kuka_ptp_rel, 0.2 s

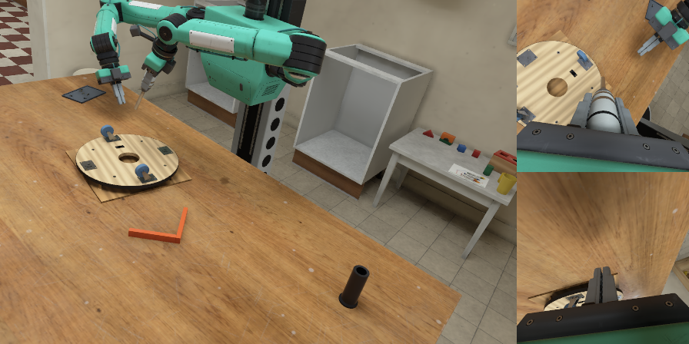R joints 77 69 -88 124 -78 60 -29, 460 -219 82, -1 53 -85, -97 19 13, 2. L joints 115 33 -104 108 -61 60 7, 529 19 258, 1 -43 -90, -88 -43 20, 35. Torso joints 533. Base. Camera 1305 999 752, -71 -47 -52, -63 75 19

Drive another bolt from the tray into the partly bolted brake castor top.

R: PTP_REL {A1 -2.01, A2 -4.21, A3 1.66, A4 -0.59, A5 1.20, A6 -4.84, A7 -3.81}
R: GRIP(0.0)
L: PTP_REL {A1 -0.17, A2 1.70, A3 -0.69, A4 6.93, A5 -2.30, A6 -5.95, A7 8.54}
L: GRIP(0.1)
SET_torso({t1 -1.8})
